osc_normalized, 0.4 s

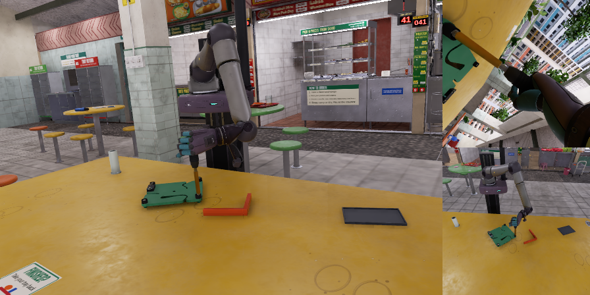R 547 130 182, 2 -100 -7, 100 3 -5, 0, tips 35 64 102, 20 39 66, 5 39 66, -9 35 61, -23 36 56. Base. Camera 1481 742 421, -88 -42 -22, -41 91 -8

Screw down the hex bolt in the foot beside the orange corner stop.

[0.004, -0.009, -0.016, 0.000, 0.000, 0.000, 1.00, 0.000, 0.000, 0.000, 0.000, 0.000, 0.000, 0.007, 0.006, 0.005, -0.001, 0.000, -0.006, 0.000, 0.000, 0.000, 0.000, 0.000, 0.000]
